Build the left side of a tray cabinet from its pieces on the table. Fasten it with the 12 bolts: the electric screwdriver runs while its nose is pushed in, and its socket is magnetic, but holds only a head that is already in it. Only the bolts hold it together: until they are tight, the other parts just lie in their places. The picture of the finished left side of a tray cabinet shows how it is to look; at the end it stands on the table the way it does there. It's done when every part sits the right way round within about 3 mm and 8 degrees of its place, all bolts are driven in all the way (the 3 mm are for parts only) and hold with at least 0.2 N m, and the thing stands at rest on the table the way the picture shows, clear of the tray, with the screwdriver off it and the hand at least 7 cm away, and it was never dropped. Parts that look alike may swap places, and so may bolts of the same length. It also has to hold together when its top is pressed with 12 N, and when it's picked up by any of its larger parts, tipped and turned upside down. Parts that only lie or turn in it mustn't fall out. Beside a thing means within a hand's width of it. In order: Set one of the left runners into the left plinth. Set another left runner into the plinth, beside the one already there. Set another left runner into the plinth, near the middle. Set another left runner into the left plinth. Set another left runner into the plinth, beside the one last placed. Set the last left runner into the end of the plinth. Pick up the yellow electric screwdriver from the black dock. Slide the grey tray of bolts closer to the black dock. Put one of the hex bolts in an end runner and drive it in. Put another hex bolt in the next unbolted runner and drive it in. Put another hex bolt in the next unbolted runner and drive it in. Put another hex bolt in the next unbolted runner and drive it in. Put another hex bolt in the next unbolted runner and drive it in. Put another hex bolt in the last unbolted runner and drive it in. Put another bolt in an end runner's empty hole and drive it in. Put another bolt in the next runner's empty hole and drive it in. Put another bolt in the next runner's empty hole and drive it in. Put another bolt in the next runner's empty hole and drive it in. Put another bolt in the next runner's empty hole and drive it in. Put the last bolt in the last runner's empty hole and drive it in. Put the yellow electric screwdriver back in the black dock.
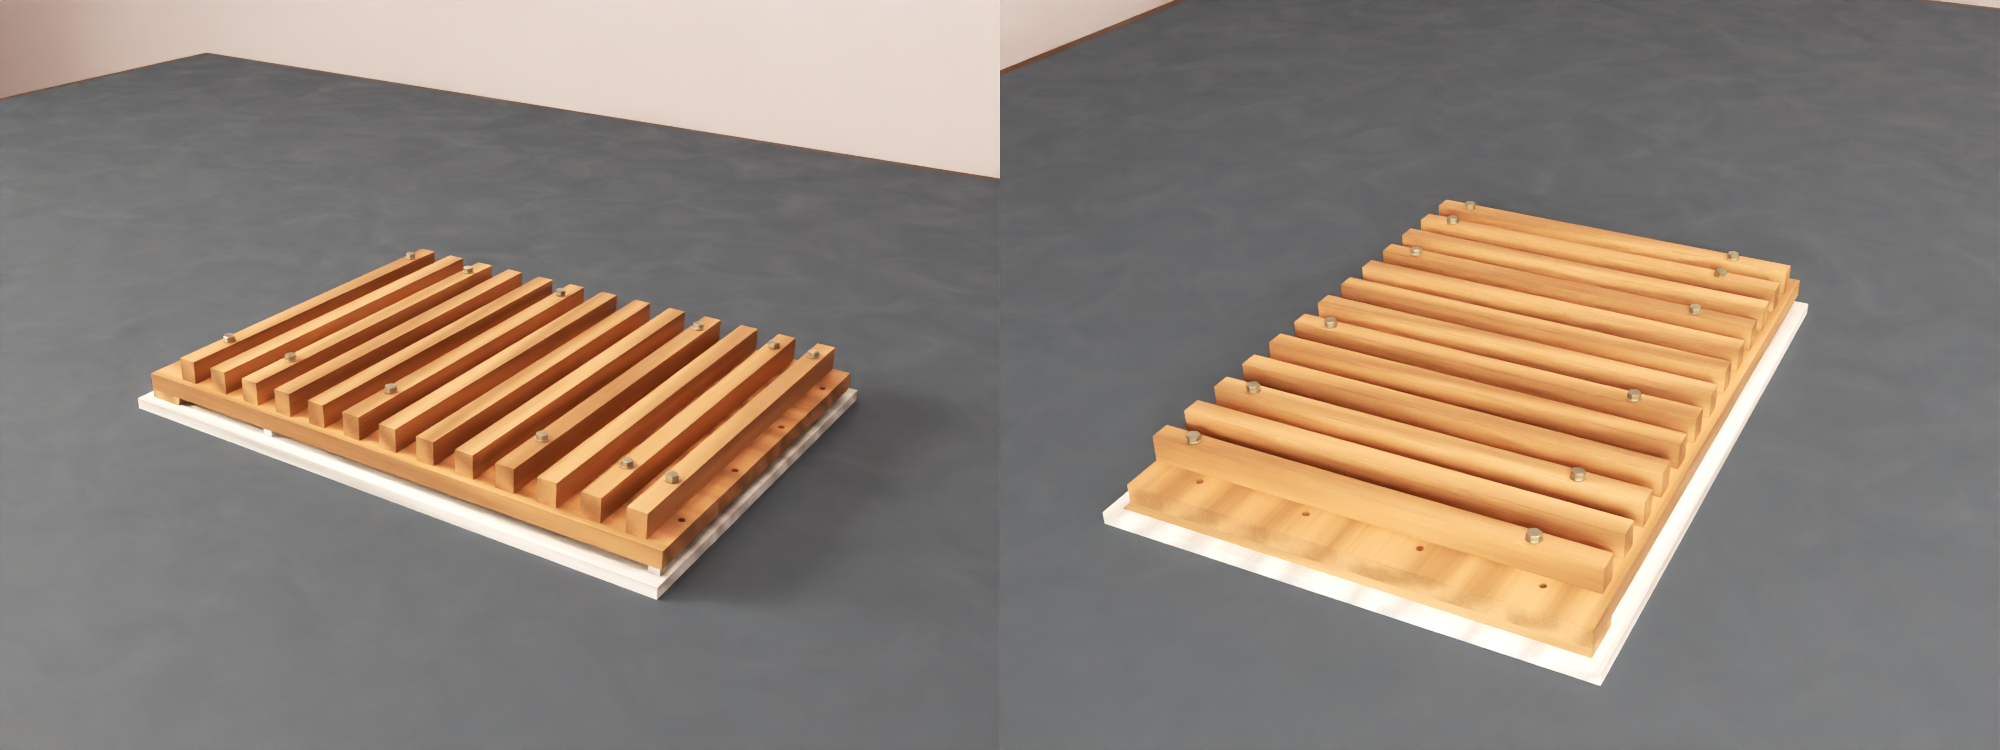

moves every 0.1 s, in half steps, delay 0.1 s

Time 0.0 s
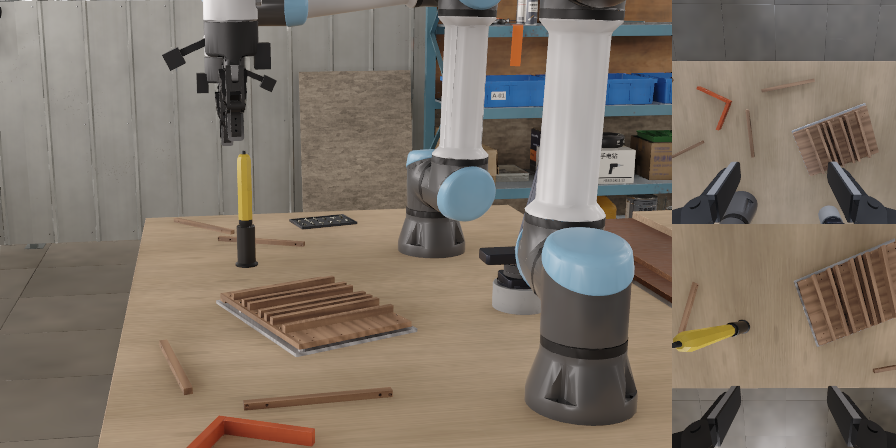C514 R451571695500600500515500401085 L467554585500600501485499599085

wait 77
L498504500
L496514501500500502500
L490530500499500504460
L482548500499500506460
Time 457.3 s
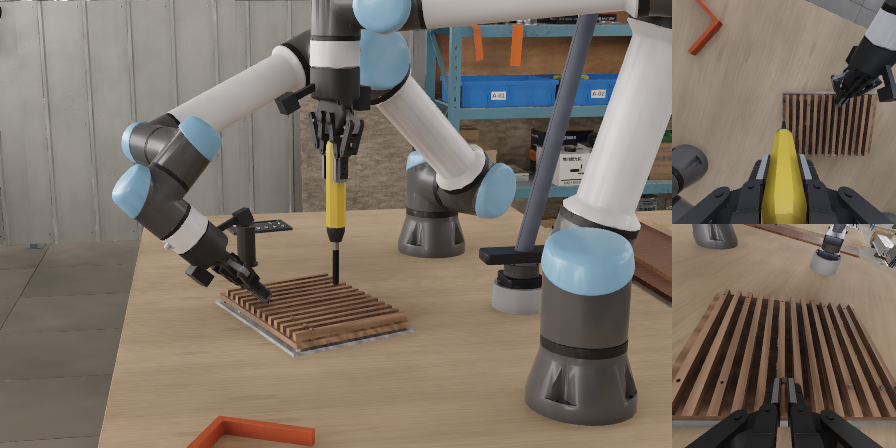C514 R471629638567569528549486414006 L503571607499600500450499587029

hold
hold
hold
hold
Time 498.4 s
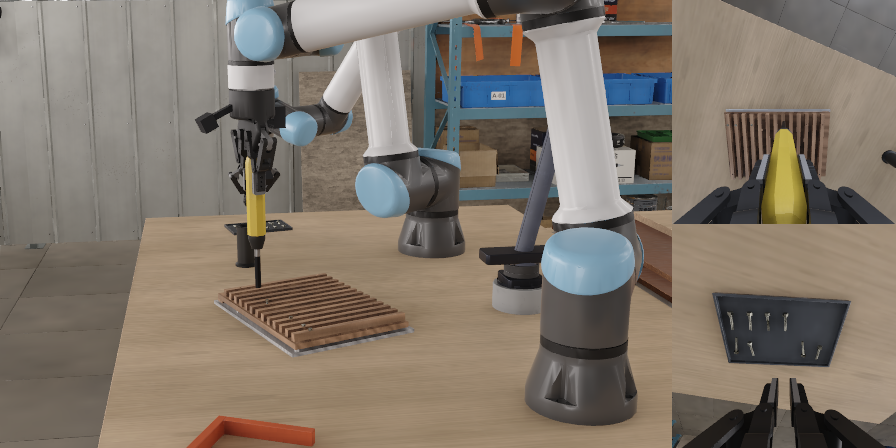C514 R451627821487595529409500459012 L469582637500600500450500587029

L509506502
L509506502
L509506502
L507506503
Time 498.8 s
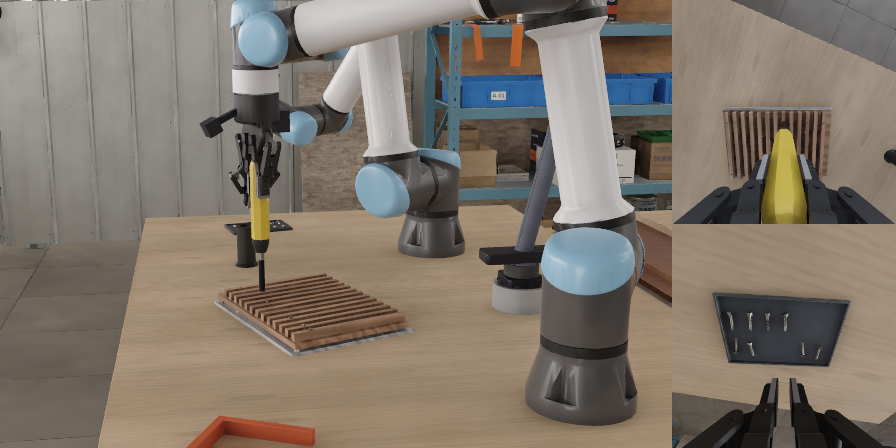C514 R451627821487595529409500459012 L471584638500600500450500587029

L507504505
L507506505
L504506501
L502508500
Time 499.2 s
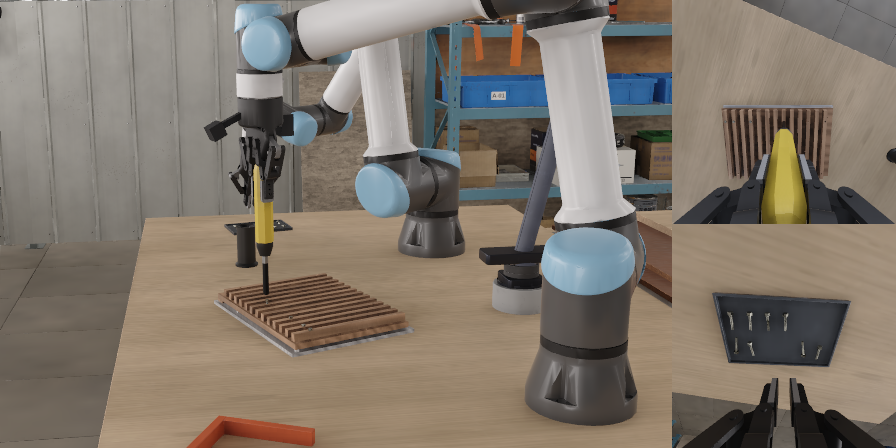C514 R451627821487595529409500459012 L472585639500600500450500587029

hold
hold
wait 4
L500500500
L500502500
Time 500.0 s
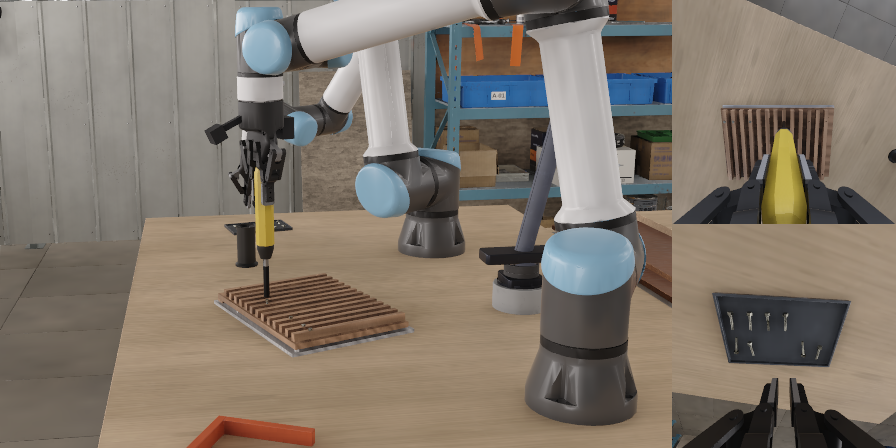C514 R451627821487595529409500459012 L472586639500600500450500587029

L500504500
L500504500
L500504500
L500502500
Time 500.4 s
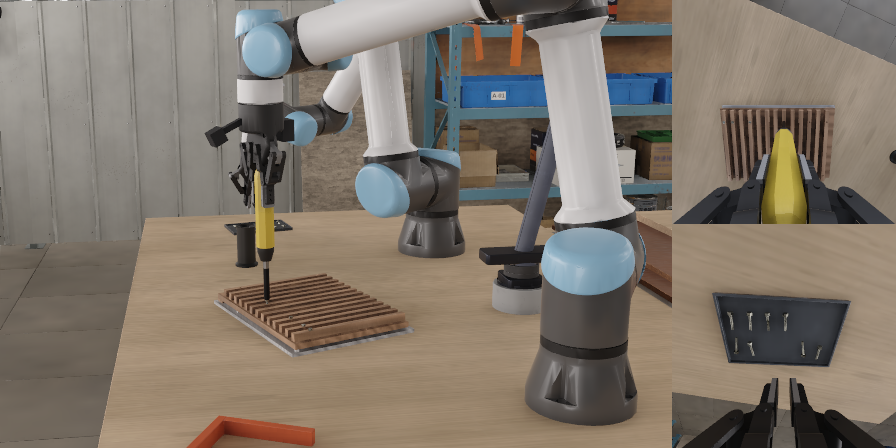C514 R451627821487595529409500459012 L472588639500600500450500587029

L500504500
hold
L500502500
hold
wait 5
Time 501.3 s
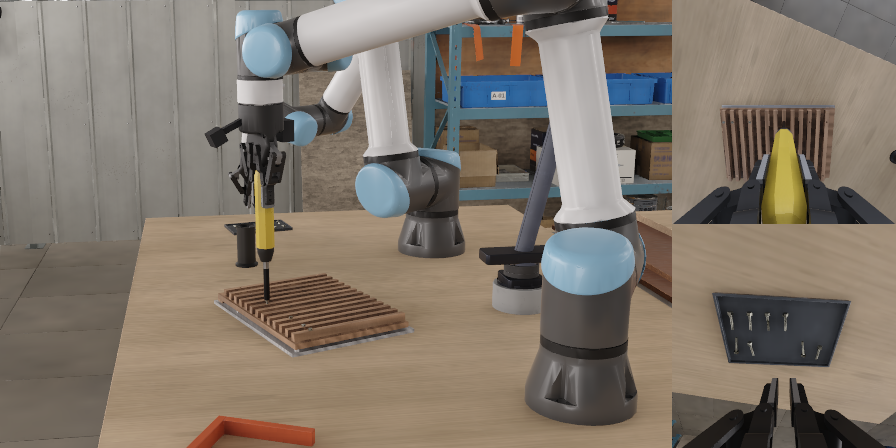C514 R451627821487595529409500459012 L472588639500600500450500587029

hold
L500504500
L500506500
hold
hold
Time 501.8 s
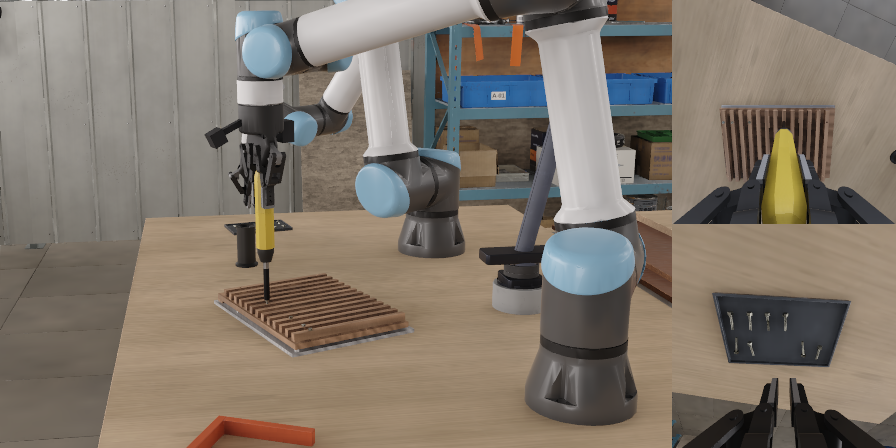C514 R451627821487595529409500459012 L472588639500600500450500587029

L500506500
hold
hold
hold
L500506500
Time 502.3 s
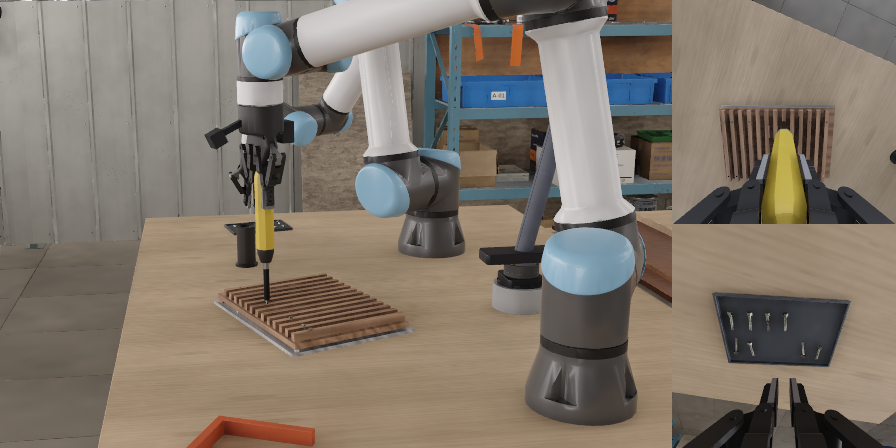C514 R451627821487595529409500459012 L472588639500600501450500587029

hold
hold
L500504500
L500506500
hold
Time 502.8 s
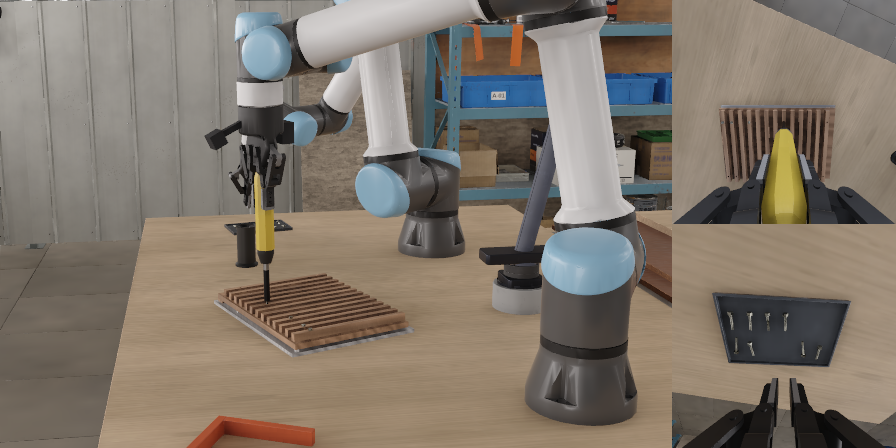C514 R451627821487595529409500459012 L472589639500600500450500587029

hold
hold
hold
hold
